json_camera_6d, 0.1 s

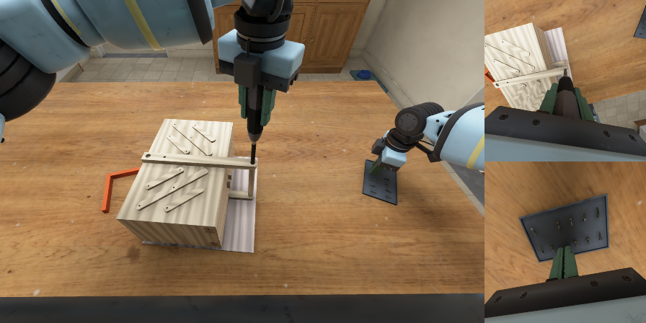R 421 29 647, 0 62 78, -43 71 -57, 2. L 24 -86 365, 0 62 78, 86 40 -31, 29. Base. Camera 551, 0 -62 -78
{"right": {"position": [0.421, 0.029, 0.647], "rotation": [0.905, 0.334, -0.263, -0.425, 0.707, -0.565], "gripper": 0.002}, "left": {"position": [0.024, -0.086, 0.365], "rotation": [0.507, -0.675, 0.536, 0.862, 0.398, -0.313], "gripper": 0.029}, "base": [0.000, 0.000, 0.000]}

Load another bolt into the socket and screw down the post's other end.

{"right": {"position": [0.421, 0.029, 0.647], "rotation": [0.905, 0.334, -0.263, -0.425, 0.707, -0.565], "gripper": 0.000}, "left": {"position": [0.024, -0.083, 0.368], "rotation": [0.507, -0.675, 0.536, 0.862, 0.398, -0.313], "gripper": 0.000}, "base": [0.000, 0.000, 0.000]}
